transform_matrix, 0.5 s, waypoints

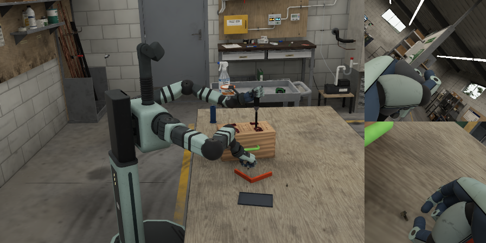R 443 -335 23, 16 24 -96, 84 -54 0, 2, tips 15 29 91, 15 50 92, 6 36 63, -8 34 56. L 581 -248 378, -10 -95 30, -97 3 -22, 0, tips 33 -54 86, 17 -30 64, 5 -28 61, -7 -26 55. Base. Camera -539 -1699 892, 39 85 -34, 90 -43 -5
right matrix: 0.520 0.839 0.157 0.443 0.804 -0.544 0.242 -0.335 0.288 0.000 -0.958 0.023; gripper: 0.002; thumb: 0.015 0.029 0.091; index: 0.015 0.050 0.092; middle: 0.006 0.036 0.063; ring: -0.008 0.034 0.056
left matrix: -0.203 -0.974 -0.103 0.581 0.318 0.034 -0.948 -0.248 0.926 -0.225 0.303 0.378; gripper: 0.000; thumb: 0.033 -0.054 0.086; index: 0.017 -0.030 0.064; middle: 0.005 -0.028 0.061; ring: -0.007 -0.026 0.055
base: 0.000 0.000 0.000

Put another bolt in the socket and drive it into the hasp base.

right matrix: 0.520 0.839 0.158 0.442 0.804 -0.544 0.242 -0.335 0.288 0.001 -0.957 0.023; thumb: 0.014 0.029 0.091; index: 0.015 0.051 0.092; middle: 0.006 0.037 0.063
left matrix: -0.204 -0.974 -0.103 0.579 0.314 0.035 -0.949 -0.247 0.927 -0.226 0.299 0.375; thumb: 0.028 -0.064 0.080; index: 0.017 -0.036 0.042; middle: 0.005 -0.038 0.044; ring: -0.007 -0.037 0.041
